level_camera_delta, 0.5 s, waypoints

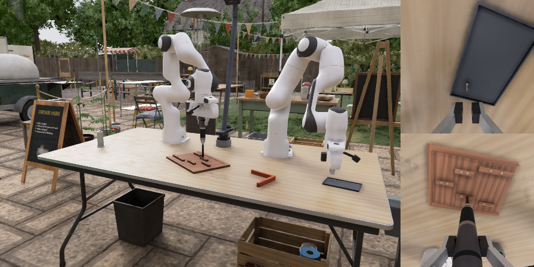R 15 295 1623, -1 100 -2, -66 1 75, 30. L 600 461 1317, 0 100 -1, -30 0 -95, 12. Camera 511, 0 21 98, 100 0 0

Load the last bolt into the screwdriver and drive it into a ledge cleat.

R500504500501501501470 L500501499501499500500
